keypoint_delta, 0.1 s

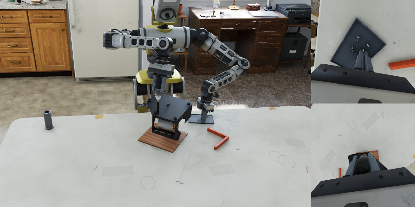R 32 697 1364, -13 94 -31, -92 0 39, 30. L 309 1021 1626, -3 100 -1, 38 0 -92, 2. Base. Camera 1037, 1 49 87, 100 -3 0

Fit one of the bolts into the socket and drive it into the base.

R500500500472499512528499488 L500500500498500504502500496
